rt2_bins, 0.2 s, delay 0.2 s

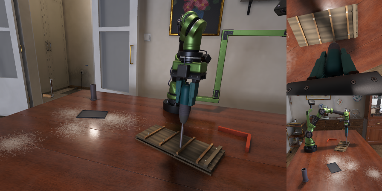R 478 81 206, 2 -1 -100, 37 93 0, 34. Camera 1030 119 371, -91 -30 -27, -32 95 3

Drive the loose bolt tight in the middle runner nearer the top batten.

0 128 128 126 128 128 128 190
